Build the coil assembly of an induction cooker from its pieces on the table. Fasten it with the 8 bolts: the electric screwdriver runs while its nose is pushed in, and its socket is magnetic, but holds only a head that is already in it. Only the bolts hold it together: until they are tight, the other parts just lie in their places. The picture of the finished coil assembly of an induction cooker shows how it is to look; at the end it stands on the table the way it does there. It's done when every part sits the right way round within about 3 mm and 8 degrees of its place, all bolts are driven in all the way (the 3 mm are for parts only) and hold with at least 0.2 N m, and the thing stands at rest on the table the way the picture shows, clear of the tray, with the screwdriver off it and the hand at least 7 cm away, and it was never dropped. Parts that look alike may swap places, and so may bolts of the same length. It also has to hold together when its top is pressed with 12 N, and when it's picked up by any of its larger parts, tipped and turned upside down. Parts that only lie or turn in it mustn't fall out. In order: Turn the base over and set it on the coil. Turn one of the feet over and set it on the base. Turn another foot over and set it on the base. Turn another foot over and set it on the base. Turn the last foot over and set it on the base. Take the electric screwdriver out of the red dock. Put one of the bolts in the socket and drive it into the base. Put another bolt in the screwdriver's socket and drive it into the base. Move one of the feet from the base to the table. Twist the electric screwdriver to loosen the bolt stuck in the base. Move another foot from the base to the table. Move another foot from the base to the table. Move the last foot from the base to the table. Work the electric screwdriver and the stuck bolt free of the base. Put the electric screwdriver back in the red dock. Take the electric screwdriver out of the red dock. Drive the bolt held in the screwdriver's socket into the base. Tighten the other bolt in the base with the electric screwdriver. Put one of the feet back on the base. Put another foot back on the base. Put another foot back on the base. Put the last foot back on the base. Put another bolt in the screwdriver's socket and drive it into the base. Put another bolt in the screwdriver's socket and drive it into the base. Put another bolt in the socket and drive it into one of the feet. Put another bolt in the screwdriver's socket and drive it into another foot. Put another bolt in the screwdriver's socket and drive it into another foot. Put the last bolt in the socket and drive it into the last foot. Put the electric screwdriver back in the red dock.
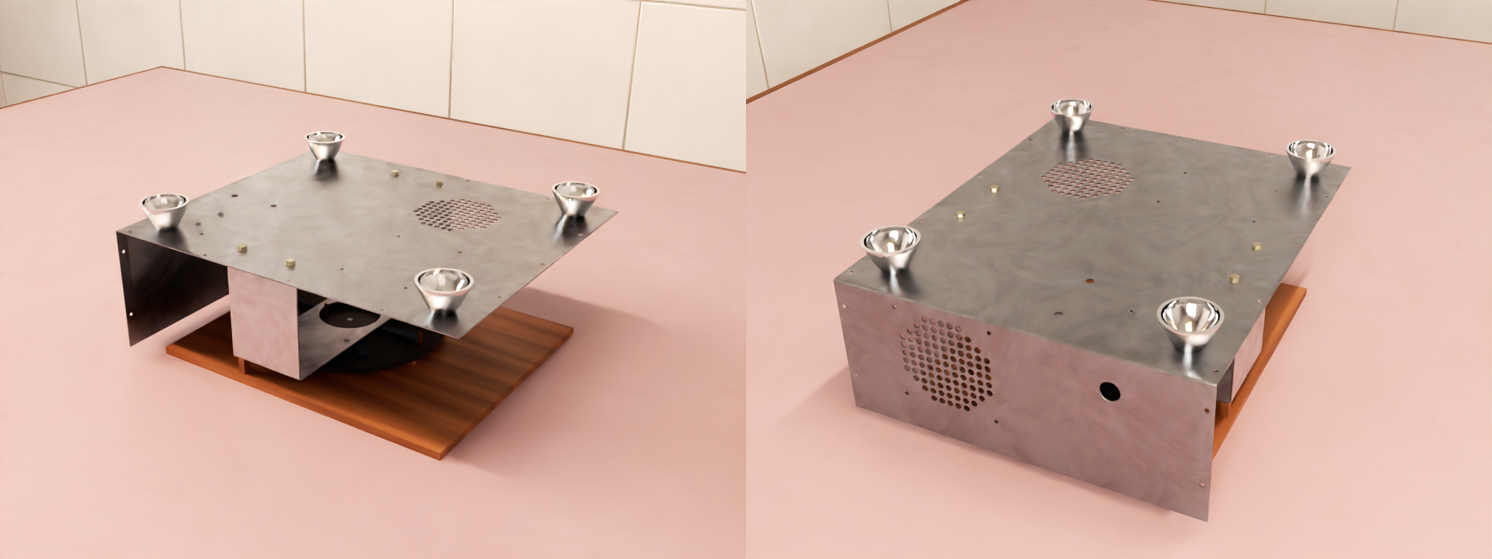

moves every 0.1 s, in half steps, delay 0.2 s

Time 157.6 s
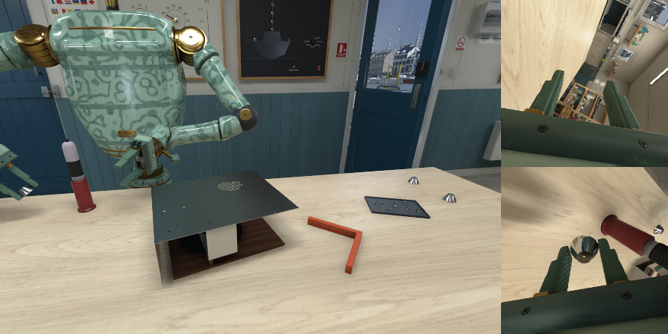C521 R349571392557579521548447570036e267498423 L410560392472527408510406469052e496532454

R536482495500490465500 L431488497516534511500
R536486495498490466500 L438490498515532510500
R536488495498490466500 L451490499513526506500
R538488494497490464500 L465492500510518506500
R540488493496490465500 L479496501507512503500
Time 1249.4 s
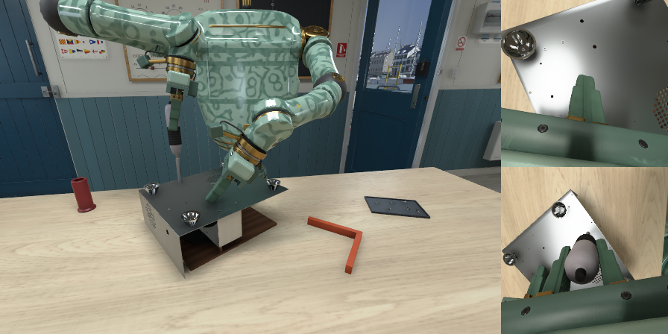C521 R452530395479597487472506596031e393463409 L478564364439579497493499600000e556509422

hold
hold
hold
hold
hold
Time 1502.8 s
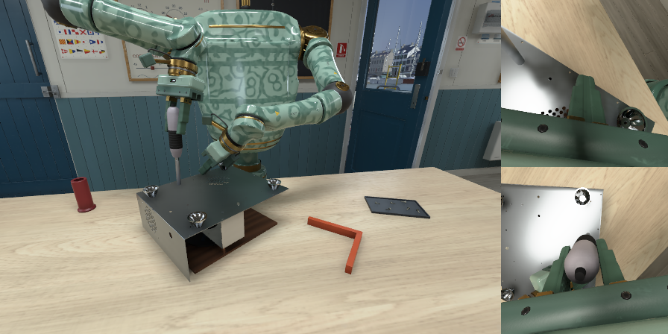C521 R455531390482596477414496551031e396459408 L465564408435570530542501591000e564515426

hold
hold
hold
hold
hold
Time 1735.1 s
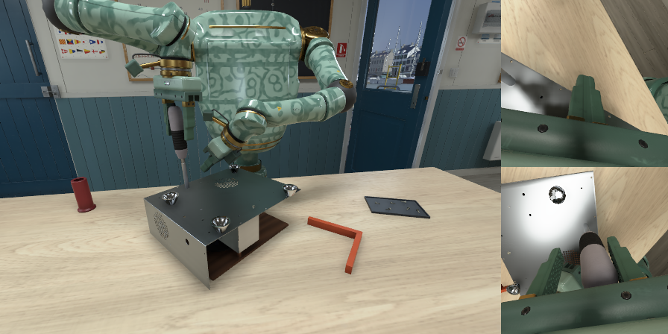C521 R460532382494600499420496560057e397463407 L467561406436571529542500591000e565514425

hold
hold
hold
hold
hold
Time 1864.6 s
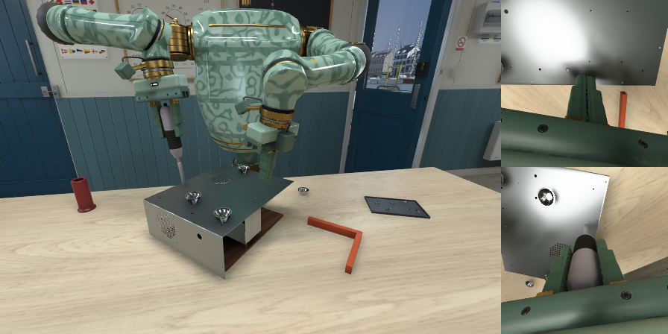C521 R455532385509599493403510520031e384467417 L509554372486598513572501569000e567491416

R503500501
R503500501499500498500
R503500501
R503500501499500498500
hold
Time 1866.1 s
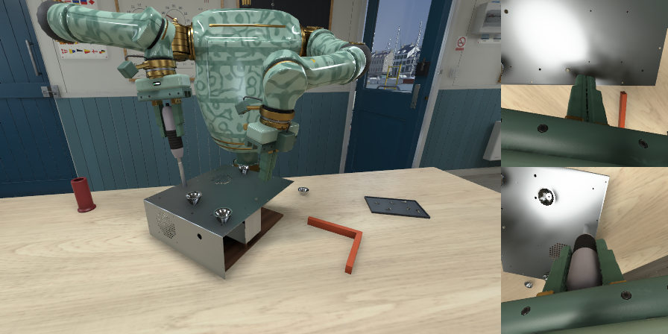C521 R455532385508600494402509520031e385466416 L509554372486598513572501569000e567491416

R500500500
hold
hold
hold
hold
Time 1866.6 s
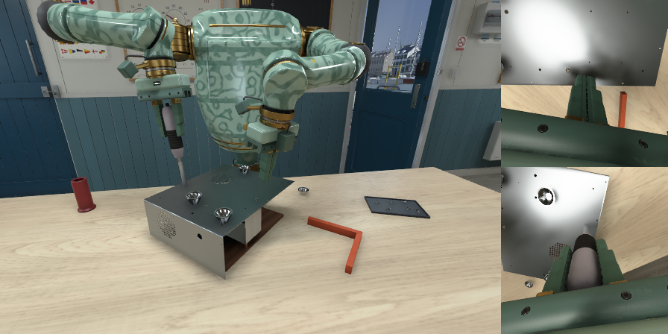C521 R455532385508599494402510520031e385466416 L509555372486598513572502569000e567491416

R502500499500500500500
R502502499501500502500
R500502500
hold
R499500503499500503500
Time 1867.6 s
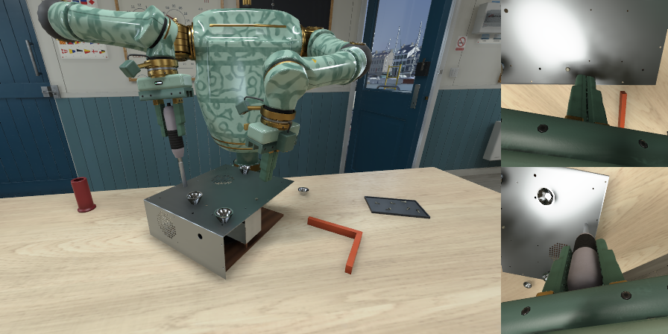C521 R456532385507600494402508520031e385466415 L509555372486598513572501569000e567491416

hold
hold
hold
hold
hold
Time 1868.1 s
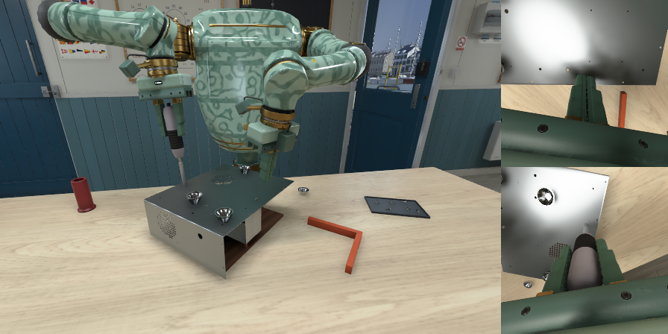C521 R456532385507600494402508520031e385466415 L509554372486598513572502569000e567491416

hold
hold
hold
hold
hold
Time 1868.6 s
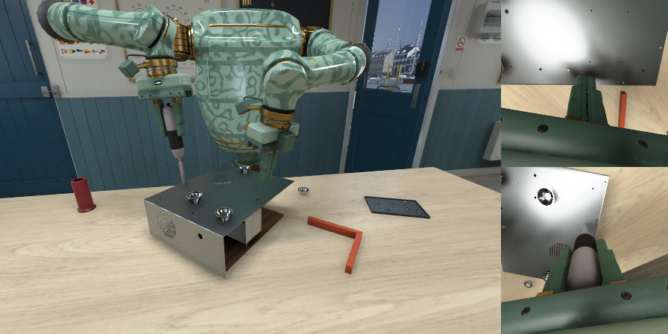C521 R456532385507600494402508520031e385466415 L509554372486598513572502569000e567491416

hold
hold
hold
hold
hold
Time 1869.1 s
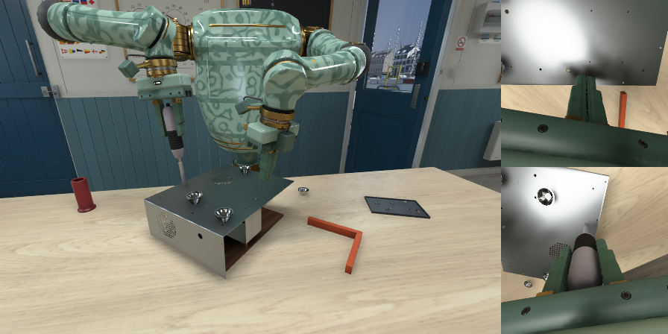C521 R456532385508600494402509520031e385466415 L509554372486598513572501569000e567491416

hold
hold
hold
hold
hold
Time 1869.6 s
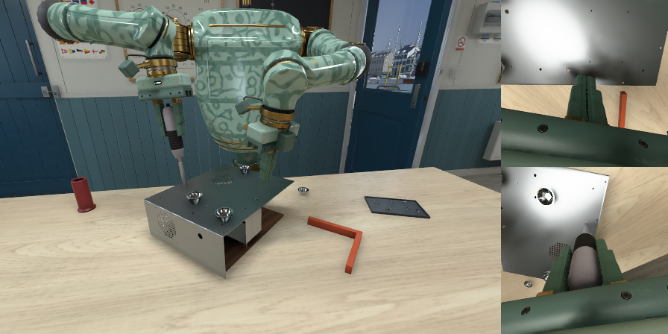C521 R456532385507600494402508520030e385466415 L509554372486598513572502569000e567491416

hold
R498504501
hold
hold
hold
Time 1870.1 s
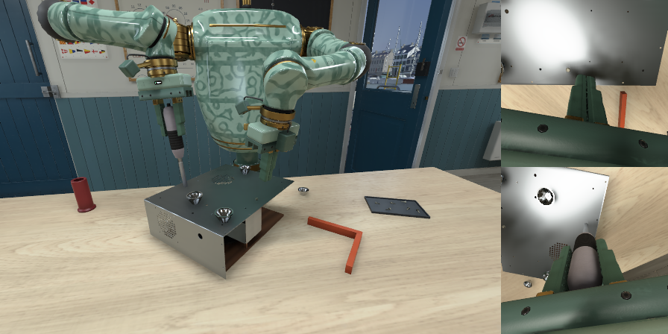C521 R456532385507600494402508520031e385466415 L509554372486598513572502569000e567491416

R500502500
hold
hold
hold
hold
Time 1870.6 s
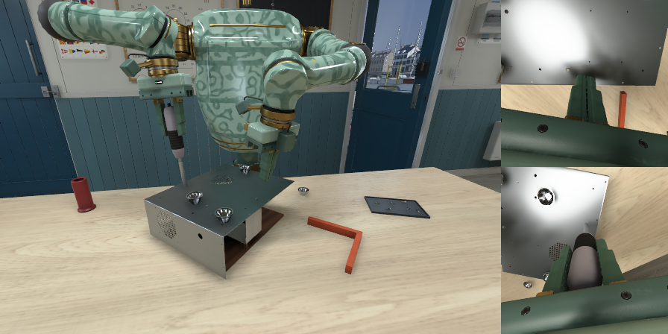C521 R456532385507600494402508520031e385466415 L509554372486598513572502569000e567491416

hold
R497504499
hold
hold
hold
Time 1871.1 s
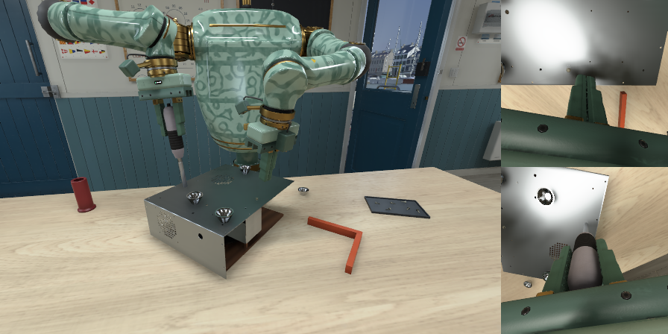C521 R456532385507600494402508520031e385466415 L509554372486598513572502569000e567491416

hold
hold
R499504498
hold
hold
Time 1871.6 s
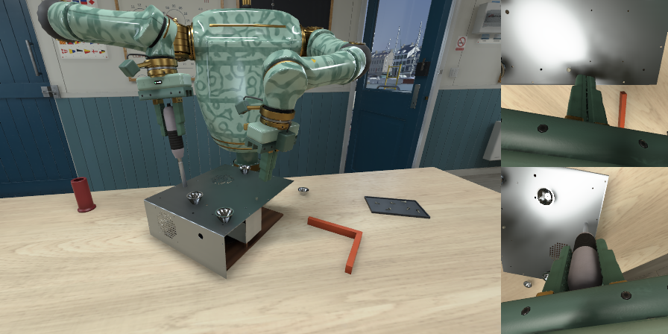C521 R456532385507600494402508520031e385466415 L509554372486598513572502569000e567491416

hold
R497504499
hold
hold
L500500500
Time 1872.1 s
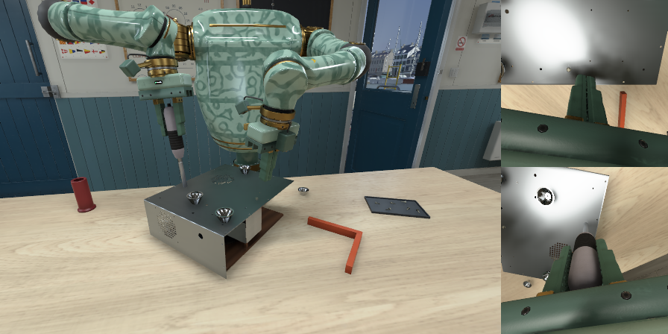C521 R456532385507600494402508519031e385466415 L509554372486598513572502569000e567491416

hold
hold
hold
hold
hold
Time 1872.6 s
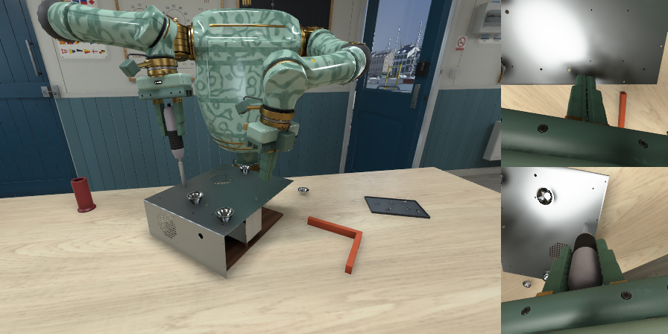C521 R456532386507600494402508519031e386466415 L509554372486598513572502569000e567491416

hold
hold
hold
hold
hold
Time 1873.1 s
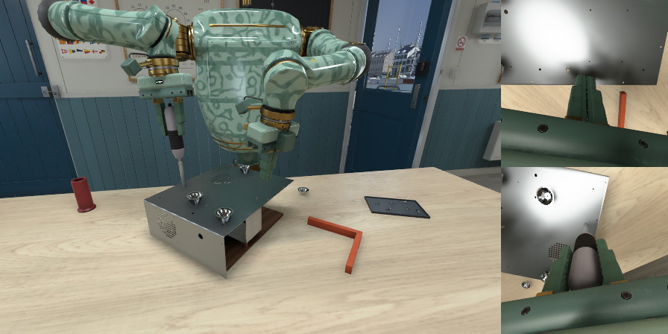C521 R456531385505600492402507519031e386466415 L509554372486598513572502569000e567491416

hold
hold
hold
hold
hold
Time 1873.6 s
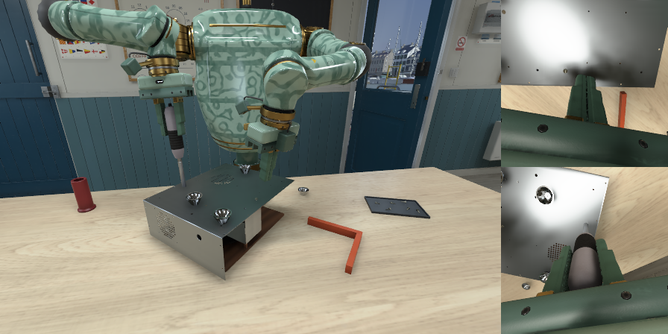C521 R456531385505600492402507519031e386465415 L509554372486598513572502569000e567491416

hold
hold
hold
hold
hold
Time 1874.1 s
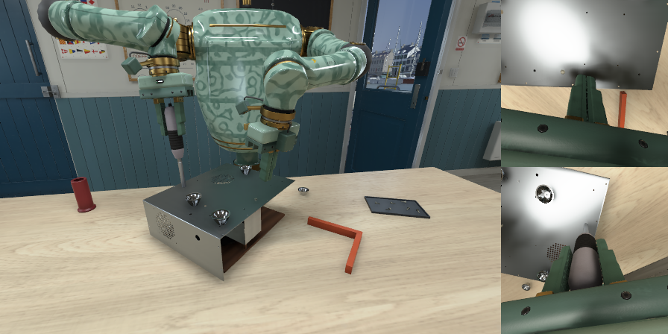C521 R456531385505599491402506518031e386465415 L509554372486598513572502569000e567491416

hold
hold
hold
hold
hold
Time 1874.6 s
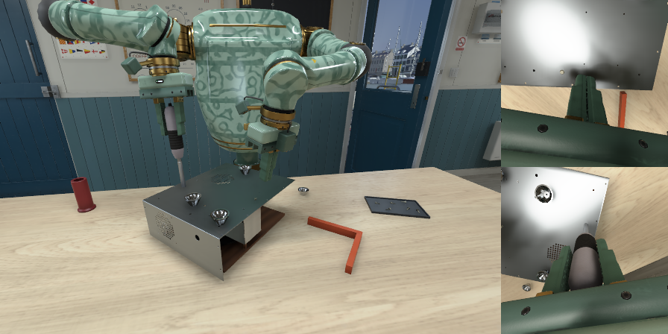C521 R456531385504600492402505520031e386465414 L509554372486598513572502569000e567491416

hold
hold
hold
hold
hold
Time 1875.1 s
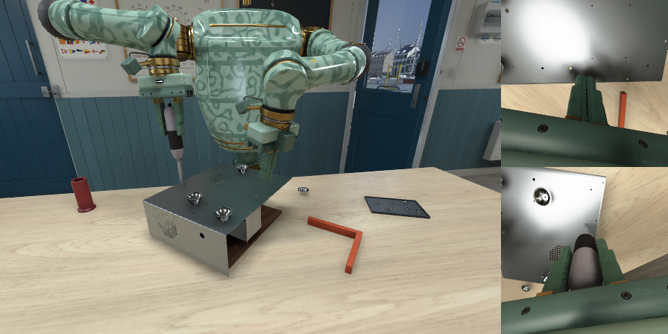C521 R455531385504600492402505520031e386465414 L509554372486598513572502569000e567491416

hold
hold
hold
hold
hold
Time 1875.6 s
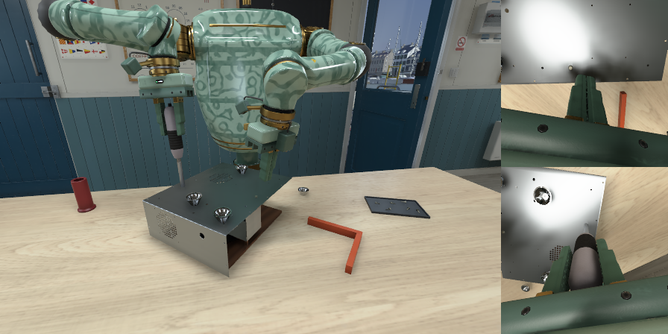C521 R455531385504600492402505520032e386465414 L509554372486598513572502569000e567491416

hold
hold
hold
hold
hold
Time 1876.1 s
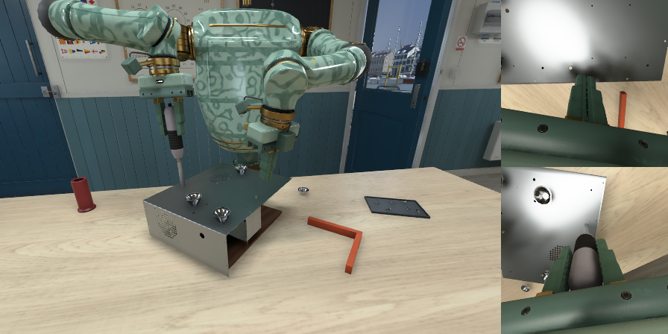C521 R455531385504600492402505520031e386465414 L509554372486598513572502569000e567491416

hold
hold
hold
hold
hold
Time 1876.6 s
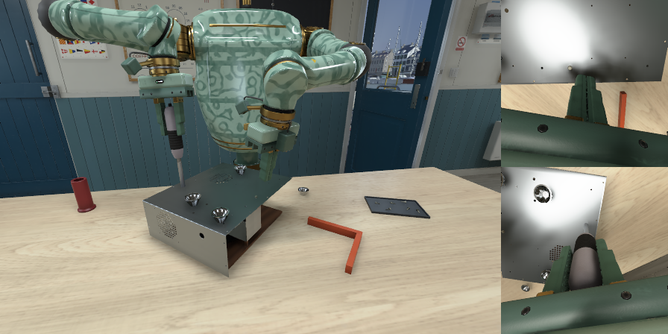C521 R455531385504600492402505520032e386465414 L509554372486598513572502569000e567491416

hold
hold
hold
hold
hold
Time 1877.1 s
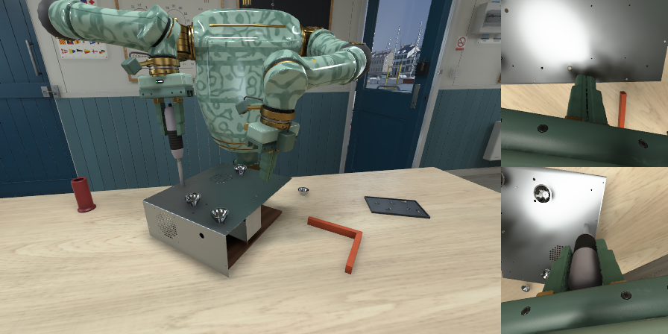C521 R455531385504600492402505520032e386465414 L509554372486598513572502569000e567491416

hold
hold
hold
hold
hold
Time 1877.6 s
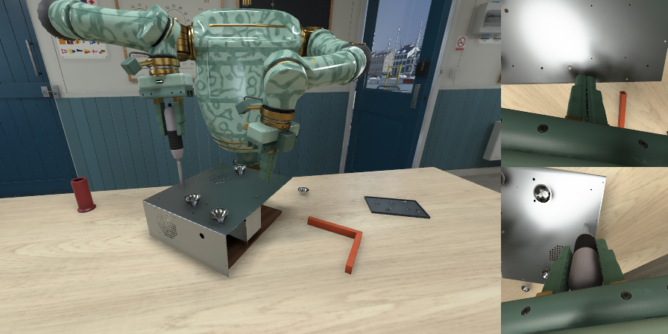C521 R455531385504600492402505520032e386465414 L509554372486598513572502569000e567491416

hold
hold
hold
hold
hold
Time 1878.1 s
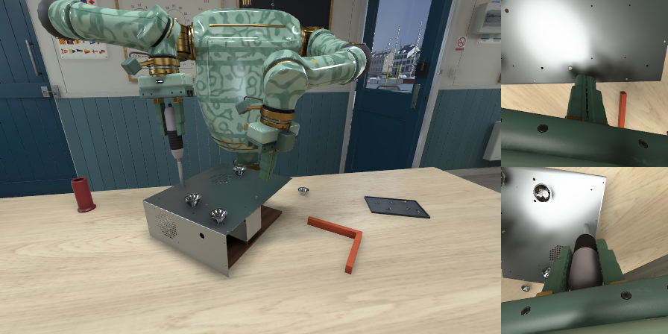C521 R455531385504600492402505520032e386465414 L509554372486598513572502569000e567491416

hold
hold
hold
hold
hold
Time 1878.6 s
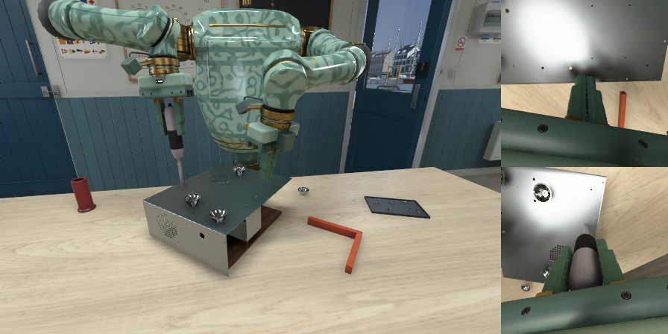C521 R455531385504600492402505520032e386465414 L509554372486598513572502569000e567491416

hold
hold
hold
hold
hold
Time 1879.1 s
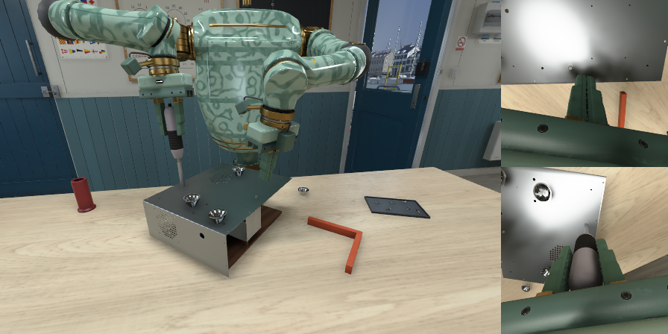C521 R455531385504600492402505520032e386465415 L509554372486598513572502569000e567491416

hold
hold
hold
hold
hold
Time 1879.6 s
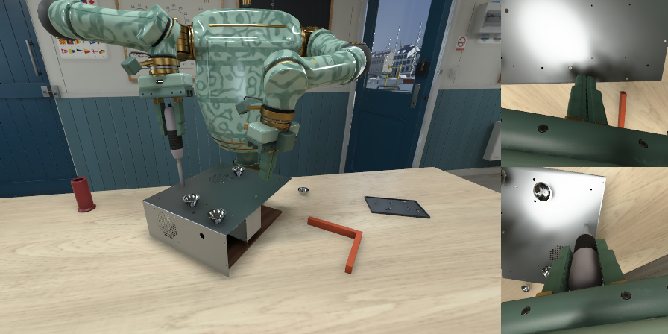C521 R455531385504600492402505520032e386465414 L509554372486598513572502569000e567491416

hold
hold
hold
hold
hold
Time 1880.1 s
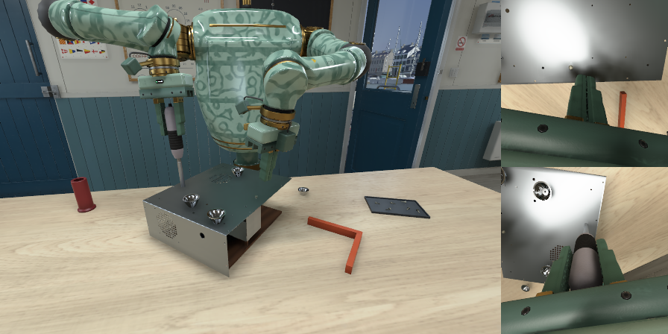C521 R455531385504600492402505520032e386465415 L509554372486598513572502569000e567491416

hold
hold
hold
hold
hold
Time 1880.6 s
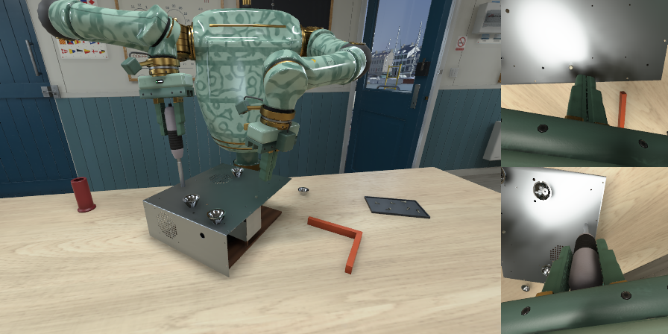C521 R455531385504600492402505520032e386465415 L509554372486598513572502569000e567491416

hold
hold
hold
hold
hold
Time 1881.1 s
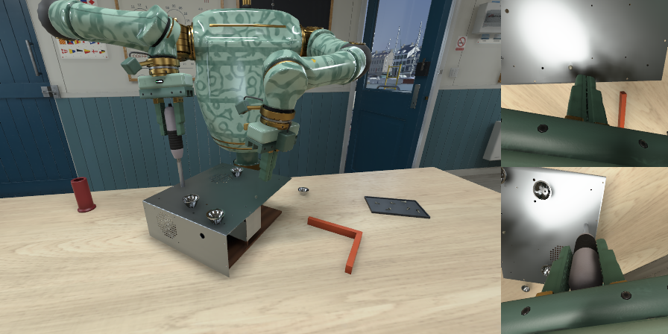C521 R455531385504600492402505520032e386465415 L509554372486598513572502569000e567491416

hold
hold
hold
hold
hold
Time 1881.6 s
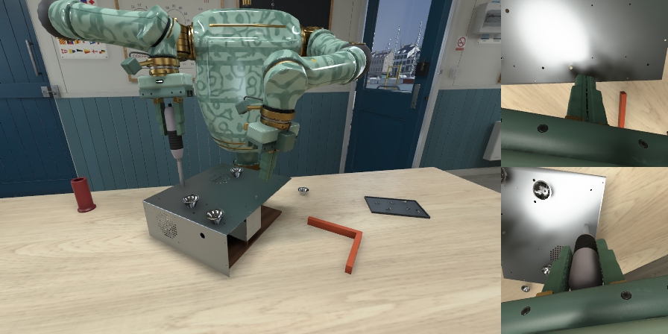C521 R455531385504600492402505520032e386465415 L509554372486598513572502569000e567491416

hold
hold
hold
hold
hold
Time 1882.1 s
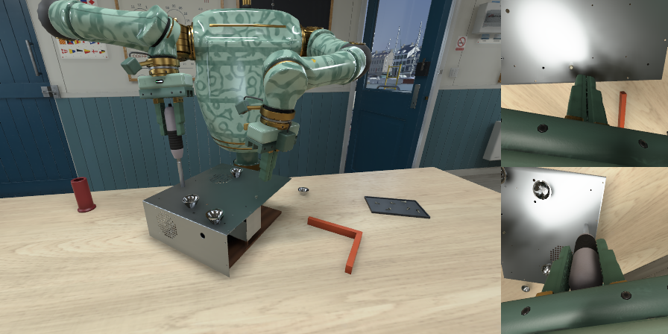C521 R455531385504600492402505520031e386465415 L509554372486598513572502569000e567491416

hold
hold
hold
hold
hold
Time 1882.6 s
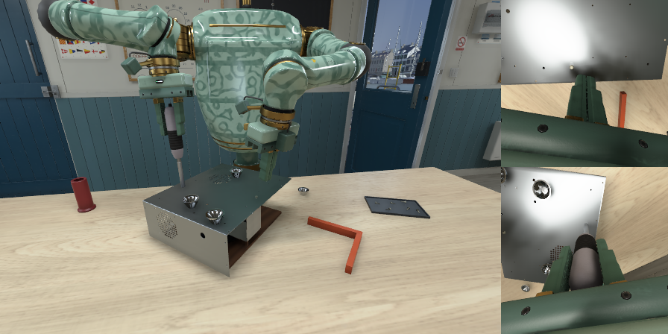C521 R455531385504600492402505520032e386465415 L509554372486598513572502569000e567491416

hold
hold
hold
hold
hold
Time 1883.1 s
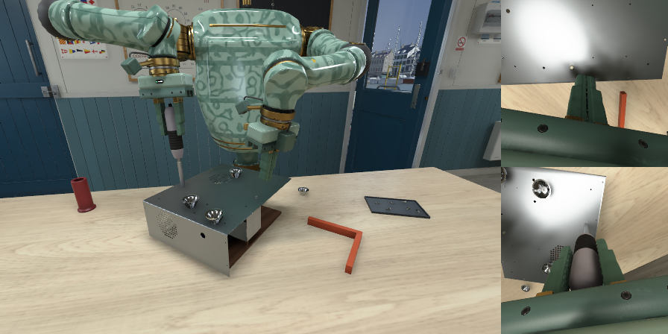C521 R455531385504600492402505520032e386465415 L509554372486598513572502569000e567491416

hold
hold
hold
hold
hold
